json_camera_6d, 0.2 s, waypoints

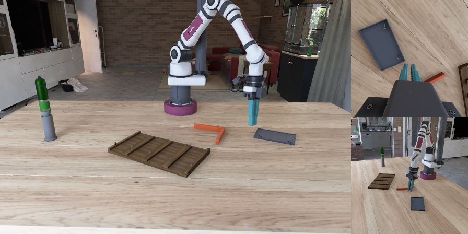R 295 20 952, 1 98 20, -81 12 -57, 8. Camera 410, 0 -94 -34
{"arm": {"position": [0.295, 0.020, 0.952], "rotation": [0.584, 0.161, -0.796, -0.812, 0.122, -0.571], "gripper": 0.008}}

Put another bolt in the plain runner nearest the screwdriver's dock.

{"arm": {"position": [0.323, 0.032, 0.965], "rotation": [0.531, 0.127, -0.838, -0.844, 0.167, -0.509], "gripper": 0.009}}
